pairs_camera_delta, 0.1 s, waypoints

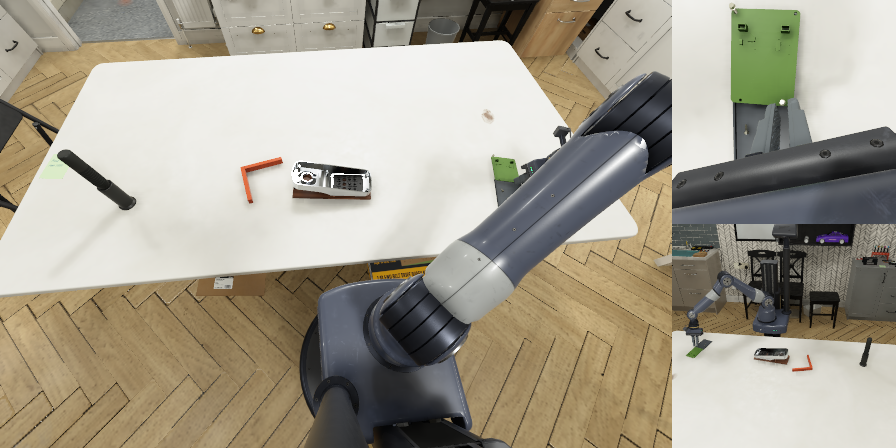R 559 -132 801, -5 16 99, 98 -16 7, 12. Base. Camera 676, 0 -47 -88

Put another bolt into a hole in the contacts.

position x=+0 y=-10 z=-18 rotation rx=-0.5 ry=+0.1 rz=-0.1 | base forward=+0 left=+0 turn_left=+0.0
